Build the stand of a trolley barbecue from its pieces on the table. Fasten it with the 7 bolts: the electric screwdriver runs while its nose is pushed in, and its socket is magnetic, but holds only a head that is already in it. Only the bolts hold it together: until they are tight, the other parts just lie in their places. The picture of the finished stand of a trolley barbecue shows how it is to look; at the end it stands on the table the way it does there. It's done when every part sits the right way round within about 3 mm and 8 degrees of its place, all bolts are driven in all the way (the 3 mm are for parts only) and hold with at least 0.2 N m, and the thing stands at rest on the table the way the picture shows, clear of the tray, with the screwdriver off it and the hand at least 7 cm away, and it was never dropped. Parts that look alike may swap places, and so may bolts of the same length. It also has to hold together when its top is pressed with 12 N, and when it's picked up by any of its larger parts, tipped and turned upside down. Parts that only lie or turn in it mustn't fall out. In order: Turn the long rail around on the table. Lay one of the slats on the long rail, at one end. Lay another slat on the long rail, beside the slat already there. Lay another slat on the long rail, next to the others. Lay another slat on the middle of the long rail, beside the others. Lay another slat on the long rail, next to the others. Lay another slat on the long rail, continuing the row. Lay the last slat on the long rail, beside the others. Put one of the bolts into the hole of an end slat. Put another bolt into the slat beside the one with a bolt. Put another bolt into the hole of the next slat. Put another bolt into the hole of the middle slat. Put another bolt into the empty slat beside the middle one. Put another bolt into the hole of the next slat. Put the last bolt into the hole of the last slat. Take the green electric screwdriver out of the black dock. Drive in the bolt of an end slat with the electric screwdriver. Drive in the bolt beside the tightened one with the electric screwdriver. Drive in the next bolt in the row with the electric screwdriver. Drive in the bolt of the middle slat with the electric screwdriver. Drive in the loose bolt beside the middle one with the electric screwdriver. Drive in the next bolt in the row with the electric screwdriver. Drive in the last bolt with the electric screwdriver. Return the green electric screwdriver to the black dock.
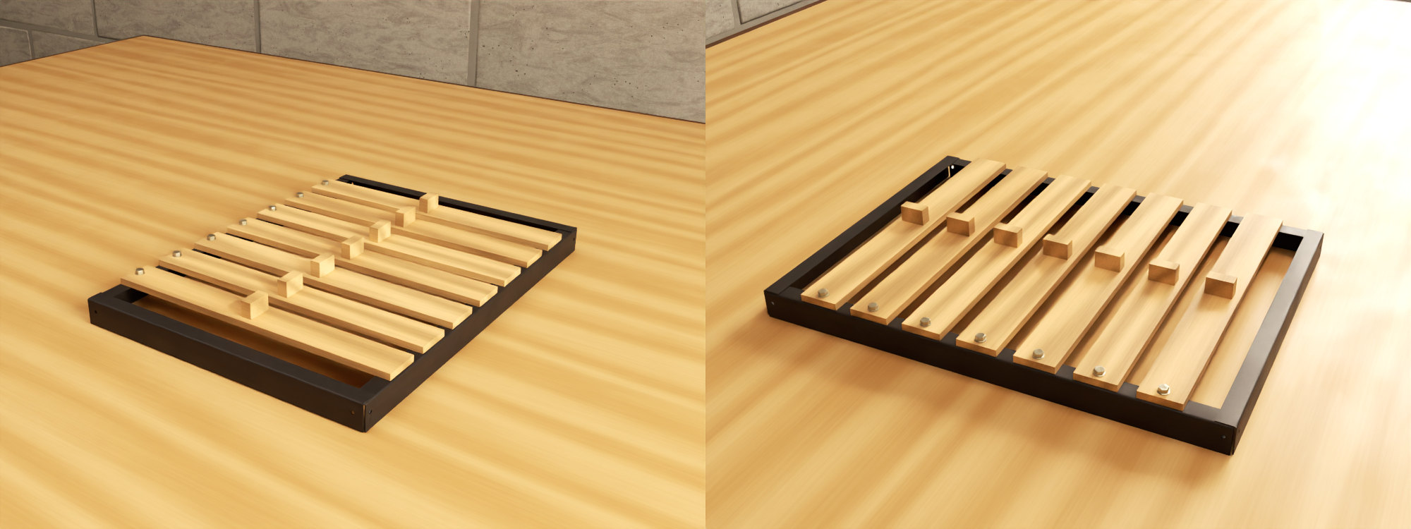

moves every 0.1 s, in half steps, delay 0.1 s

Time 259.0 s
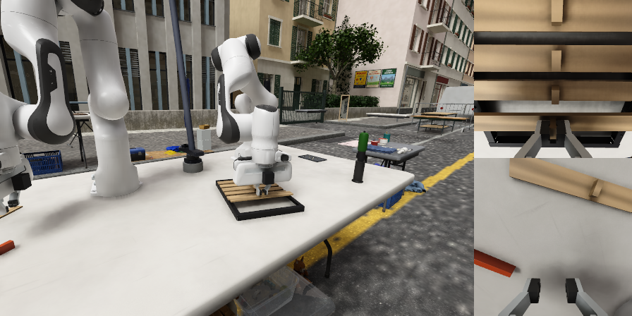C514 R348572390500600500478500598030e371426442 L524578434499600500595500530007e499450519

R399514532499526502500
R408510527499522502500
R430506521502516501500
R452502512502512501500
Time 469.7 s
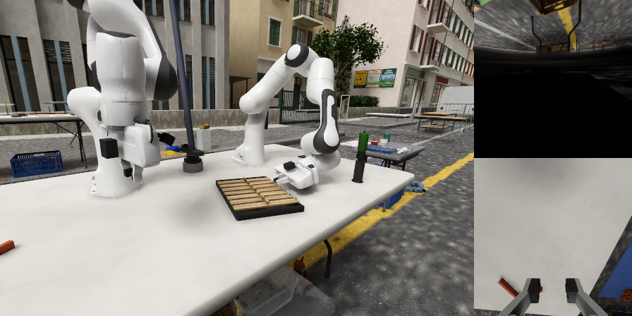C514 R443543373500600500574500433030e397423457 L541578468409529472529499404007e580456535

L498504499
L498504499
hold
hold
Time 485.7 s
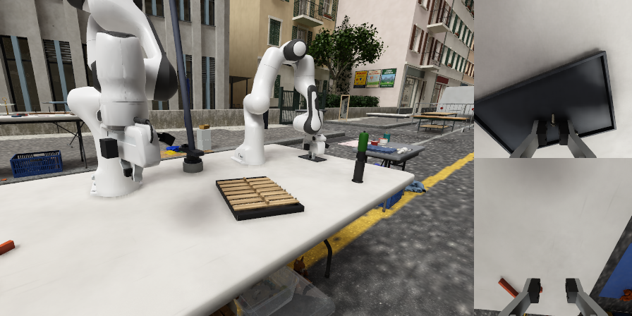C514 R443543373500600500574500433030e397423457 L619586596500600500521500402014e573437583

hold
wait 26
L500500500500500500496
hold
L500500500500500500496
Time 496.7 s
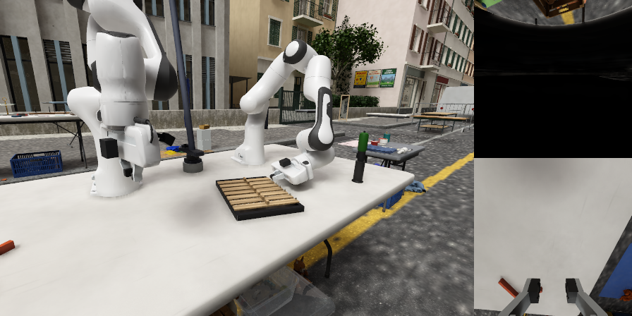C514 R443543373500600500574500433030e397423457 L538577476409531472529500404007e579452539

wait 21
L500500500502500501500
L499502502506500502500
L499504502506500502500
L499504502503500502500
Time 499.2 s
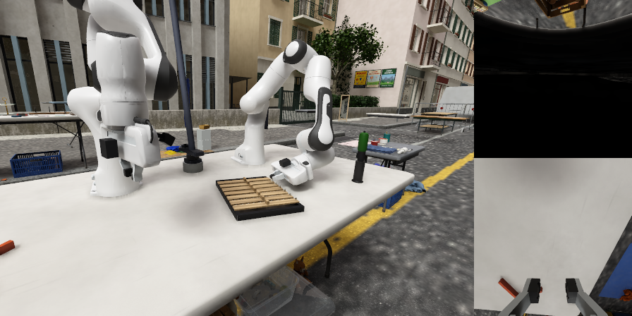C514 R443543373500600500574500433030e397423457 L538577477409531473529503404007e579452538

L500504503
hold
L500504500
hold
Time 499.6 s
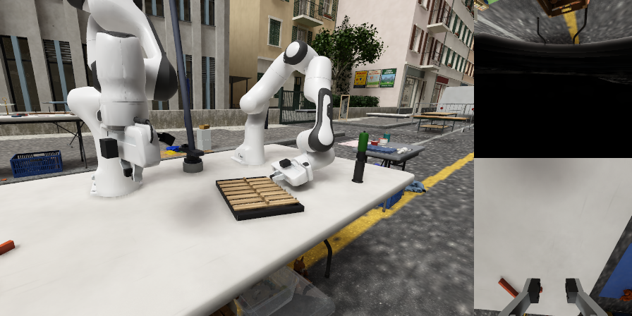C514 R443543373500600500574500433030e397423457 L538578477409530473529504404007e579452538

L500500500
hold
hold
hold
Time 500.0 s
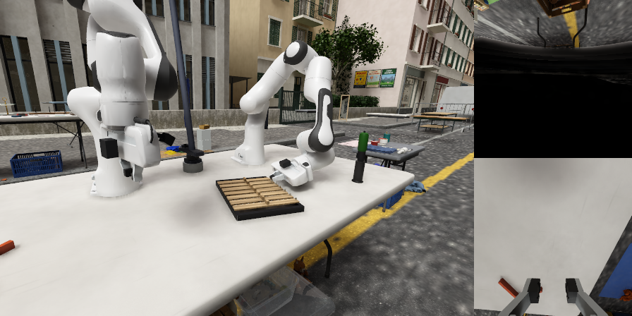C514 R443543373500600500574500433030e397423457 L538578477409531473529504404007e579452538

hold
hold
hold
hold
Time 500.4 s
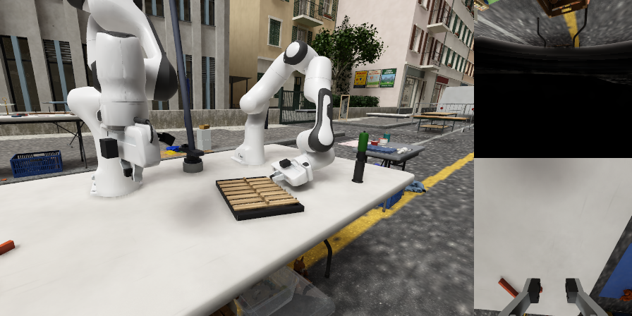C514 R443543373500600500574500433030e397423457 L538578477409531473529504404007e579452538

hold
hold
hold
hold
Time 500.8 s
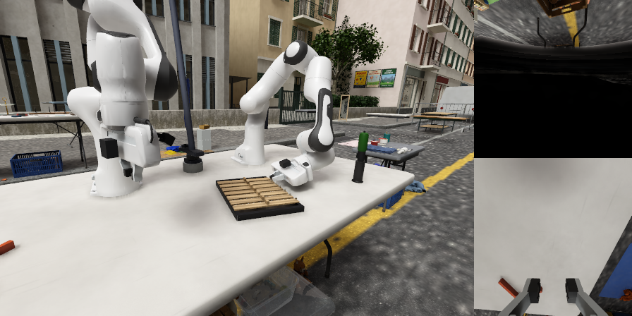C514 R443543373500600500574500433030e397423457 L538578477409531473529504404007e579452538

hold
hold
L500502500
hold
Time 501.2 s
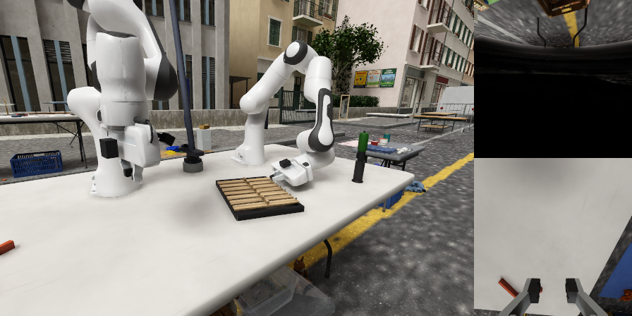C514 R443543373500600500574500433030e397423457 L538578477409531473529504404007e579453538

L498502499
hold
hold
hold
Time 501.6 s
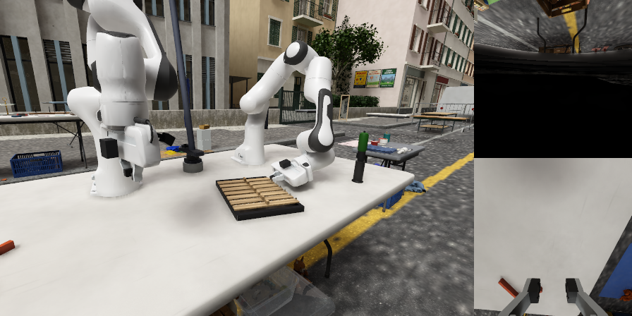C514 R443543373500600500574500433030e397423457 L538578477409531473529504404007e580453538

hold
hold
hold
hold
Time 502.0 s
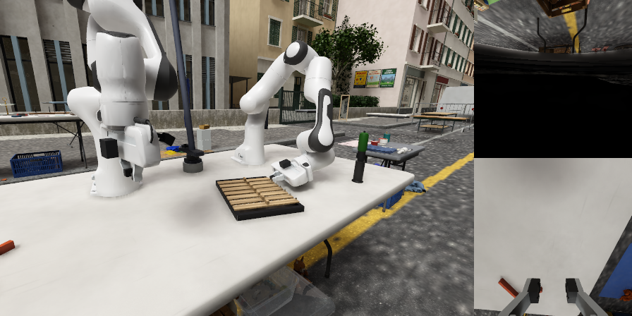C514 R443543373500600500574500433030e397423457 L538578477409531473529504404007e579453538

hold
hold
hold
hold
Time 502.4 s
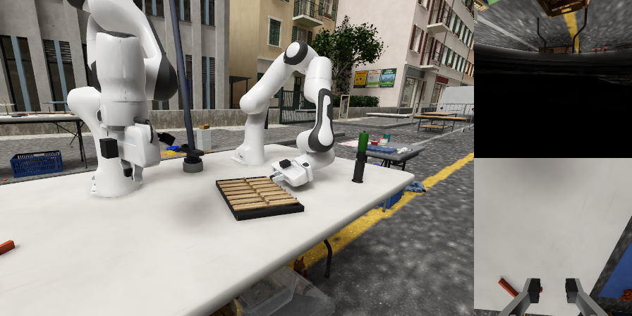C514 R443543373500600500574500433030e397423457 L538578477409531473529504404007e579453538

hold
hold
hold
hold
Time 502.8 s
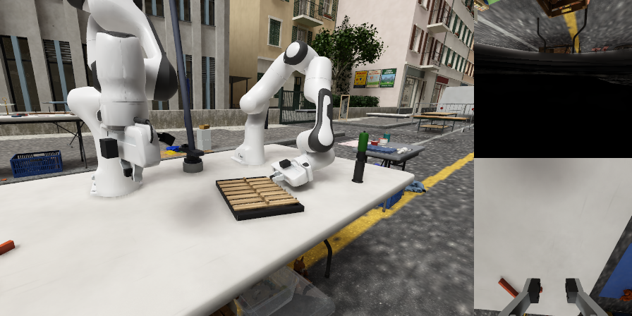C514 R443543373500600500574500433030e397423457 L538578477409531473529504404007e579453538

hold
hold
hold
hold
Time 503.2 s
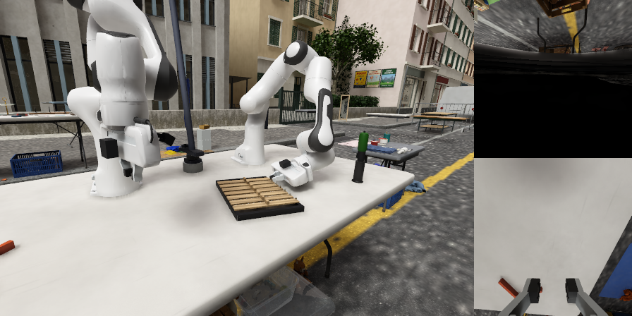C514 R443543373500600500574500433030e397423457 L538578477409531473529504404007e579453538

hold
hold
hold
hold
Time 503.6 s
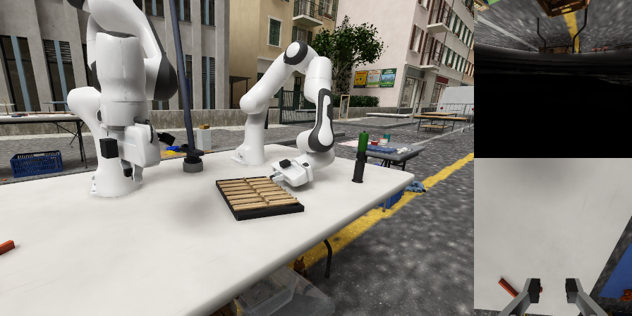C514 R443543373500600500574500433030e397423457 L538578477409531473529504404007e579453538

hold
hold
hold
hold
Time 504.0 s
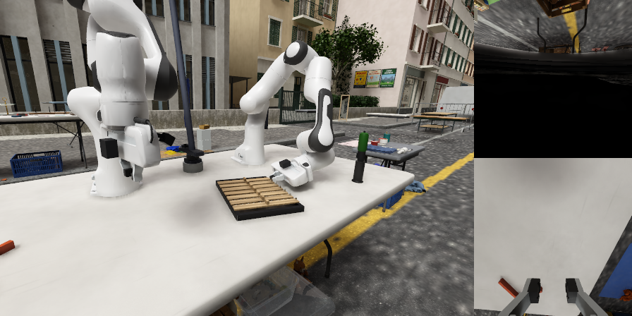C514 R443543373500600500574500433030e397423457 L538578477409531473529504404007e579453538

hold
hold
hold
hold
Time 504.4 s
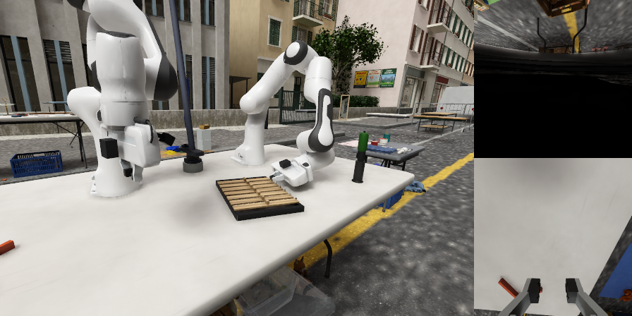C514 R443543373500600500574500433030e397423457 L538578477409531473529504404007e579453538

hold
hold
hold
hold
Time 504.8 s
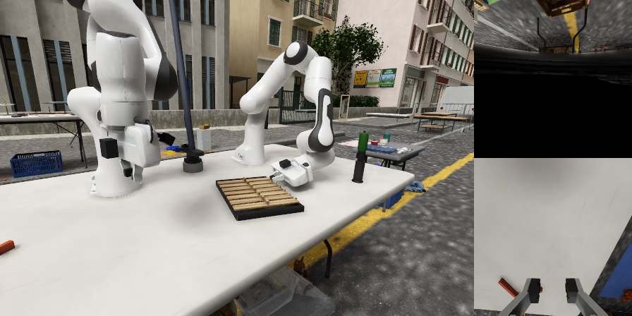C514 R443543373500600500574500433030e397423457 L538578477409531473529504404007e579453538

hold
hold
hold
hold
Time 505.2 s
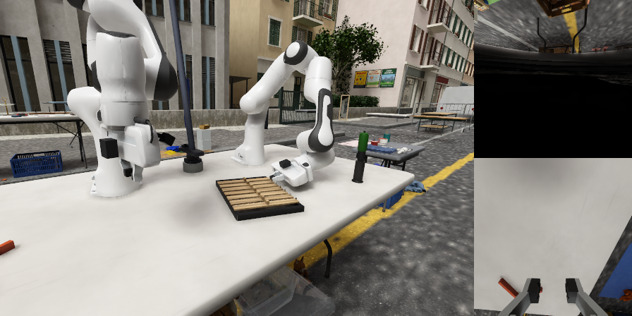C514 R443543373500600500574500433030e397423457 L538578477409531473529504404007e579453538

hold
hold
hold
hold
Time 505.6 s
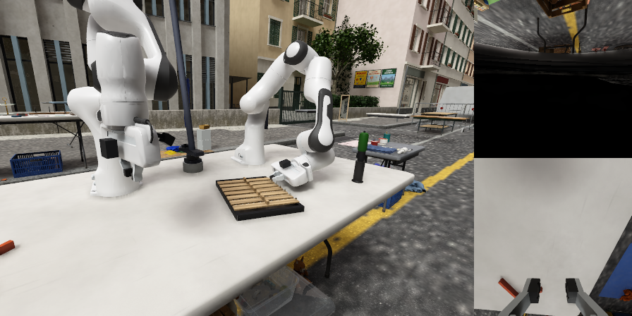C514 R443543373500600500574500433030e397423457 L538578477409531473529504404007e579453538

hold
hold
hold
hold
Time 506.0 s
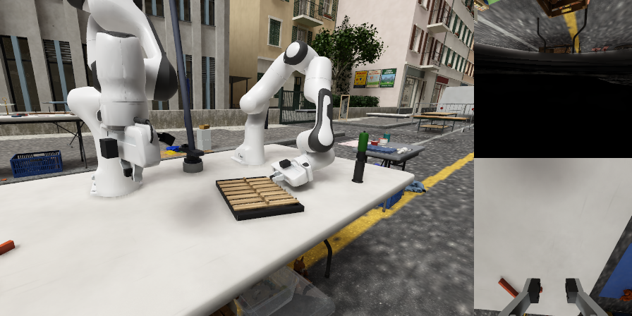C514 R443543373500600500574500433030e397423457 L538578477409531473529504404007e579453538

hold
hold
hold
hold
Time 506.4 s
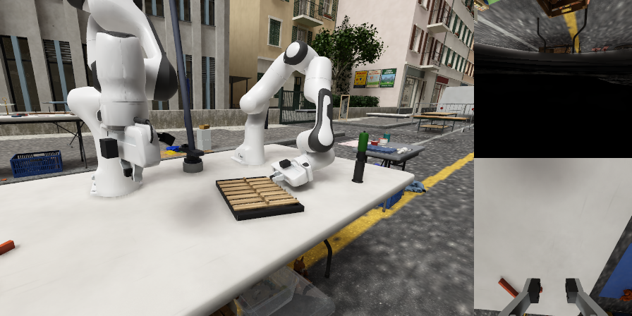C514 R443543373500600500574500433030e397423457 L538578477409531473529504404007e579453538

hold
hold
hold
hold
hold
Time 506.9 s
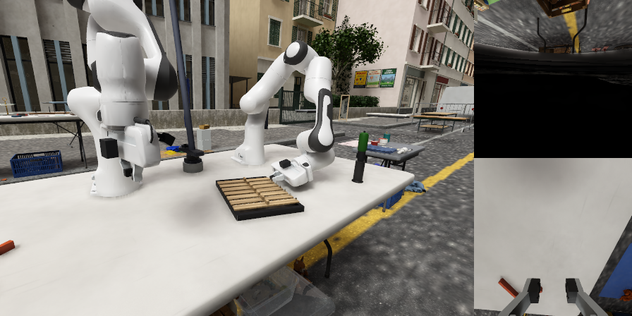C514 R443543373500600500574500433030e397423457 L538578477409531473529504404007e579453538

hold
hold
hold
hold
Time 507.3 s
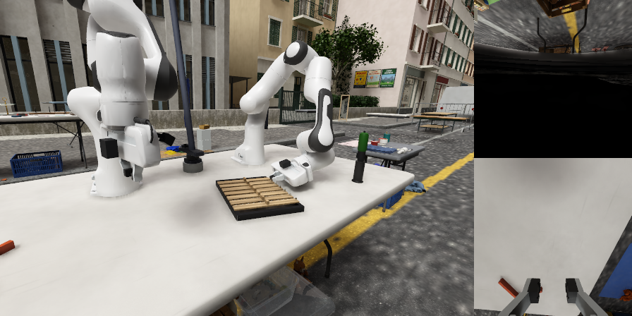C514 R443543373500600500574500433030e397423457 L538578477409531473529504404007e579453538

hold
hold
hold
hold
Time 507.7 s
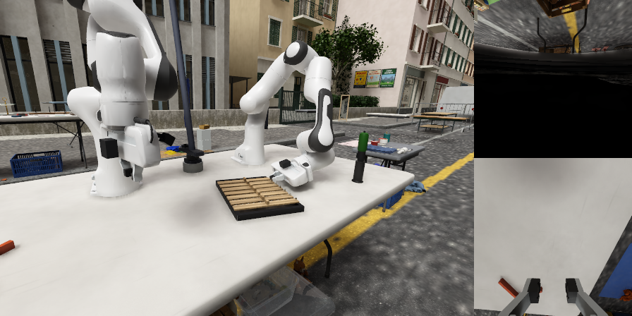C514 R443543373500600500574500433030e397423457 L538578477409531473529504404007e579453538

hold
hold
hold
hold
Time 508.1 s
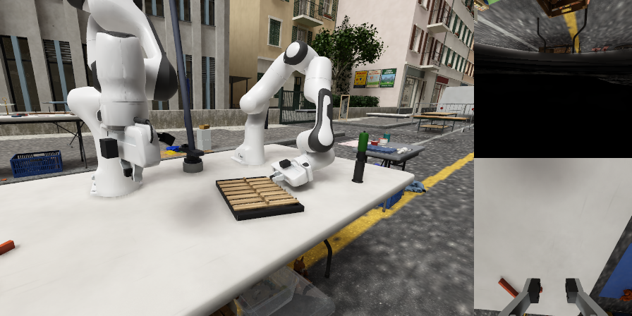C514 R443543373500600500574500433030e397423457 L538578477409531473529504404007e579453538

hold
hold
hold
hold
hold
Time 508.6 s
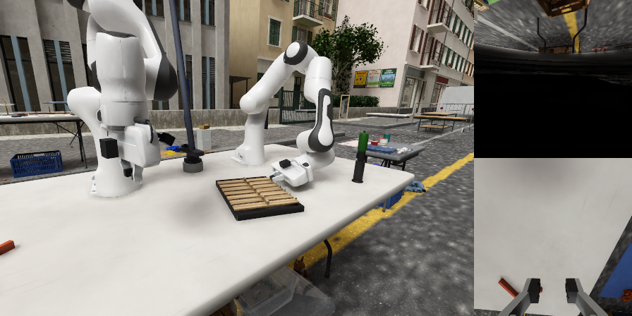C514 R443543373500600500574500433030e397423457 L538578477409531473529504404007e579453538

hold
hold
hold
L500500500500500500508
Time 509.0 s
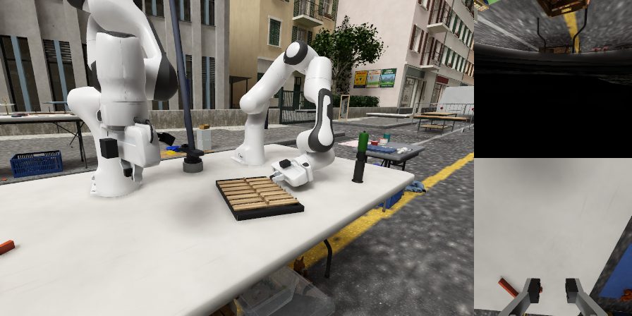C514 R443543373500600500574500433030e397423457 L538578477409531473529504404007e579453538

hold
hold
hold
L500496500
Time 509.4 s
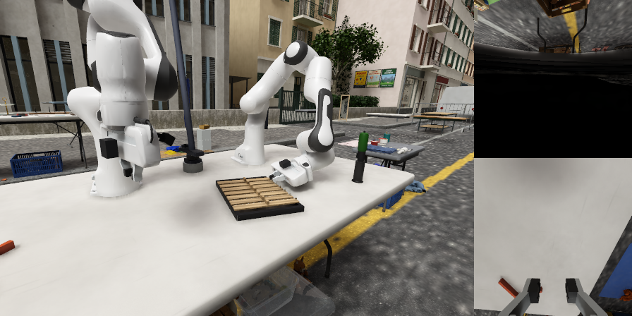C514 R443543373500600500574500433030e397423457 L538578477409531473529504404015e579453538

L500480500
L505462504
L520444517502496494500
L538442536504492488503
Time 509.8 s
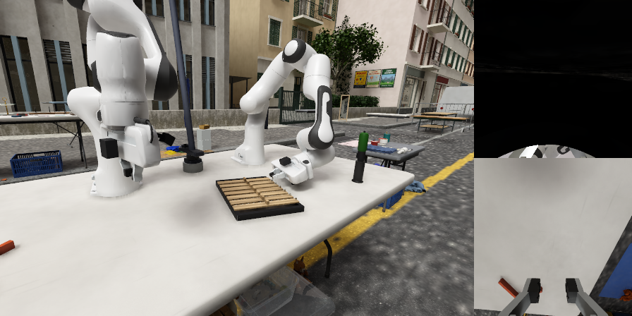C514 R443543373500600500574500433030e397423457 L539573477409531473530504405015e575446542

L562460554507488480500
L577482567509484474500
L581494572510482473495
L581496572511482476500
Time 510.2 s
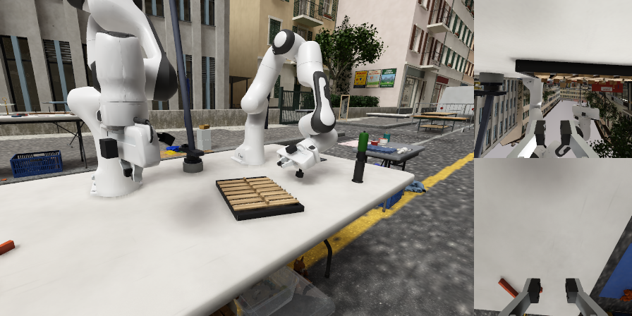C514 R443543373500600500574500433030e397423457 L552566489418546466540503408018e563434552

L581498575511482478500
L583498576511482478500
L581498579511482481500
L579498581510482483500
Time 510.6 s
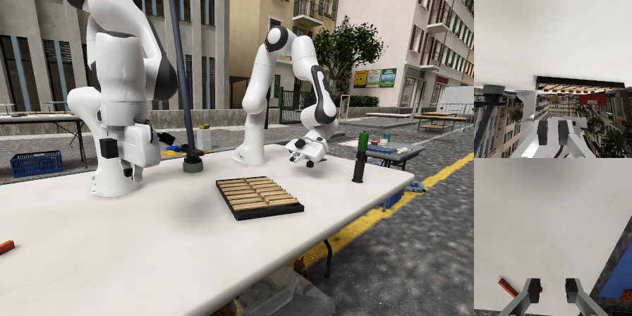C514 R443543373500600500574500433030e397423457 L569565504432561459553502415013e556429559

L580500584510482487500
L580502587508482489500
L580504587508480489500
L579502585508480489500
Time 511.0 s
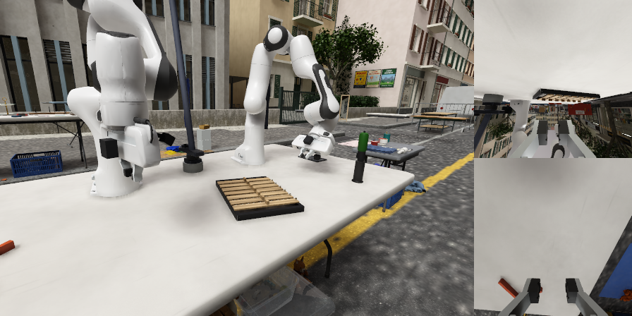C514 R443543373500600500574500433030e397423457 L586565522444569455564501423013e555427565

L574500585510480490500
L572498588514482488500
L567502594516482485500
L561504600520480483500
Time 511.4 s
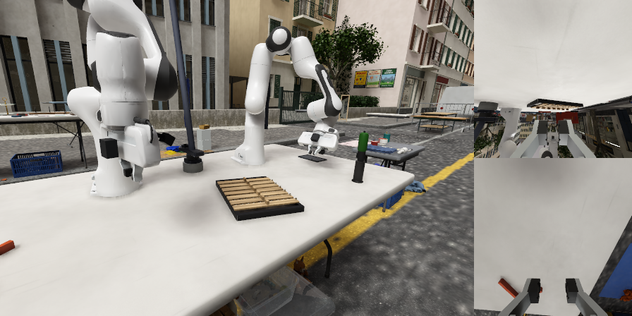C514 R443543373500600500574500433030e397423457 L601564539456577453574501433013e555427570

L554506605525480479500
L547506604531482475500
L538508607536482475500
L528510610542482474500
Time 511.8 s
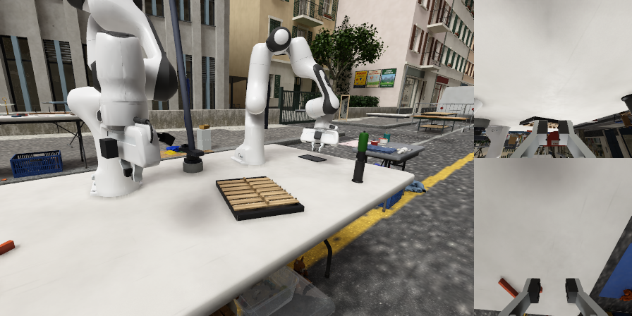C514 R443543373500600500574500433030e397423457 L612566561475590464583500444013e553426574

L526508616545482473500
L526512613542484476500
L523536594537486480500
L514560565528490486500e571528515
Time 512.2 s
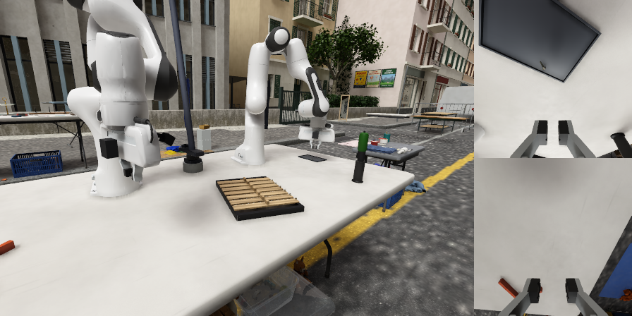C514 R443543373500600500574499433030e397423457 L618568584494599489589500455013e554427576

L505562534516494492500
L503546512508498496500
L503526502
hold
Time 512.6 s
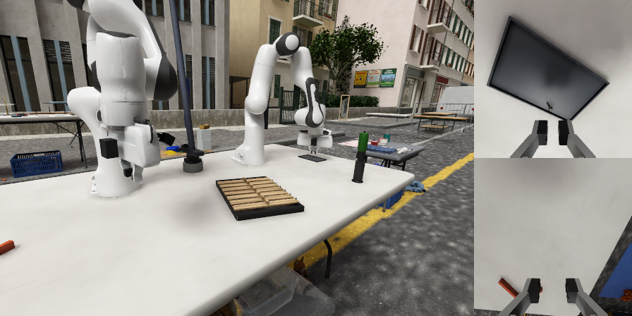C514 R443543373500600500574500433030e397423457 L619579591499600500591501459013e566432578

hold
hold
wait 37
L498502499
L494512498500498500500
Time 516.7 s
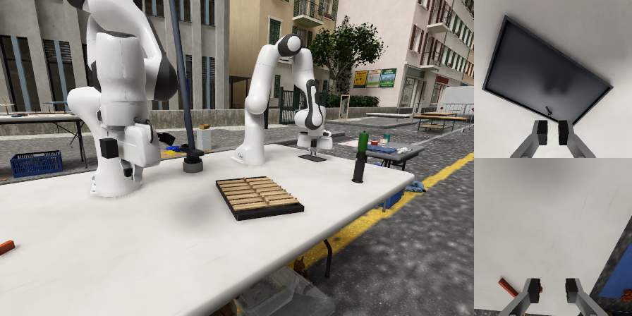C514 R443543373500600500574500433030e397423457 L619579591499600500591500459013e566432578

L490522500500494500500
L491526498
L497522498
L498516499
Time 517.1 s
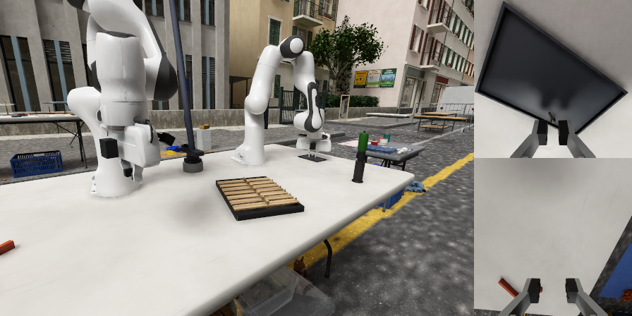C514 R443543373500600500574500433030e397423457 L618584591499600500592501461013e570435578

L500510500
L500506500
L500506500
hold
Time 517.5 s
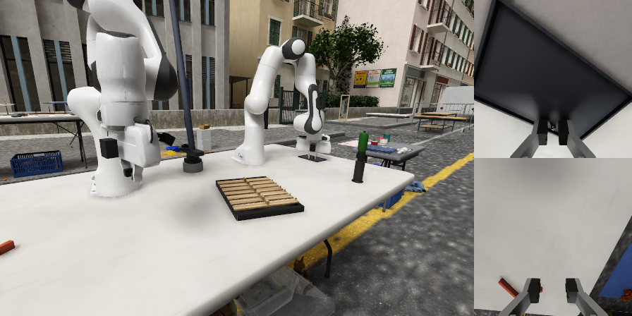C514 R443543373500600500574500433030e397423457 L618585591499600500592501461013e572436579

L500504500
L501504498
L501506498
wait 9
L501504498
L500494497
L501482496
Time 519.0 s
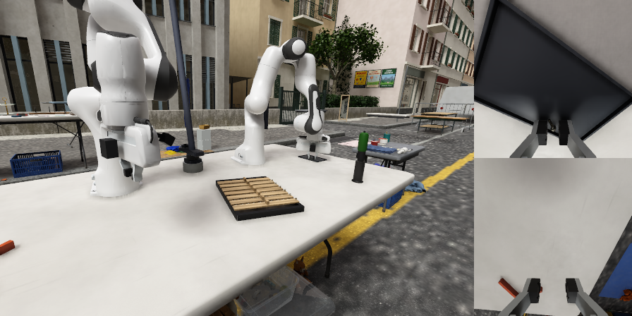C514 R443542373500600500574500433030e397423457 L618585590499600500592501461013e572436579

L500472497
L500468500
L499478502500498500500
hold
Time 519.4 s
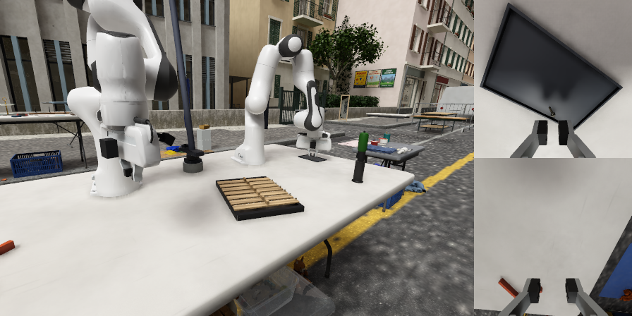C514 R443543373500600500574500433030e397423457 L618580590500600500592500461013e566432577

L500500500500500500500
L500500500
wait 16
L500500500500500500509
L502500501500508500500
L502498501500520500500
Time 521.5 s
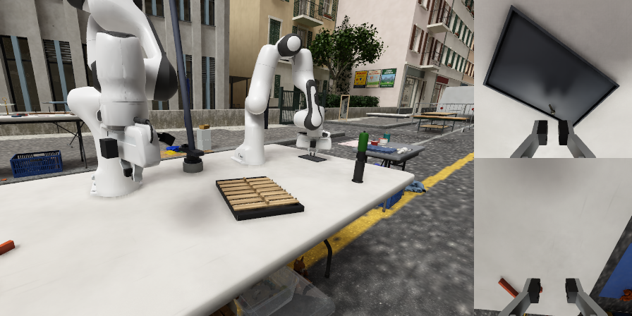C514 R443543373500600500574500433030e397423457 L618580590500600500591500460017e566432577

L500498503500534500500
L502500501500550500500
L502502501500562500500
L502500501500566500500
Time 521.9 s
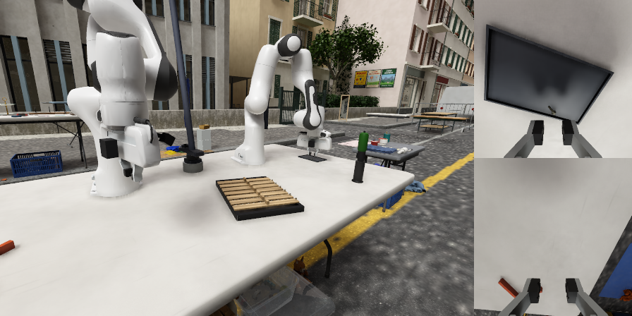C514 R443543373500600500574500433030e397423457 L618580591500600500572500431022e566432579

L502500501500566500500
L503500500500566500500
L501500498500564500500
L501500498500558500500
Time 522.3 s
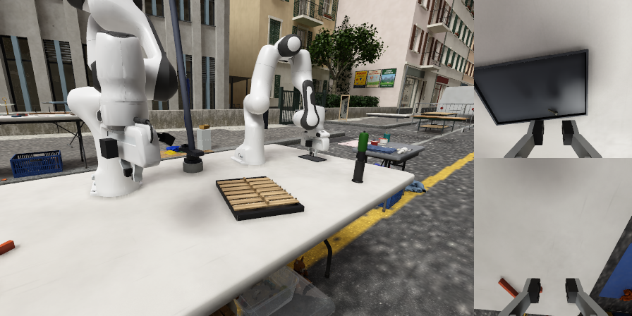C514 R443543373500600500574500433030e397423457 L619579591500600501531501405022e565432582

L500500500498546499500
L502500501498532499500
L502500501500518500500
hold
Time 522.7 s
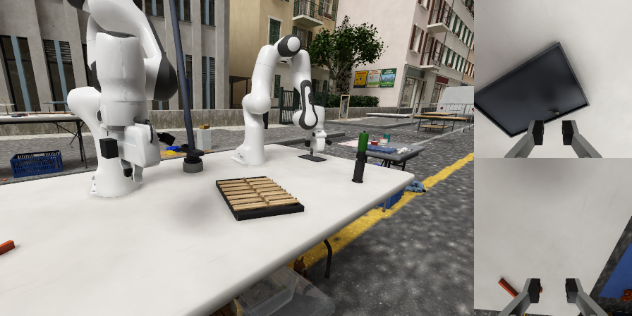C514 R443543373500600500574500433030e397423457 L619579591500600500505500400022e565432584

hold
hold
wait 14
L498502499
L498512499500502500500
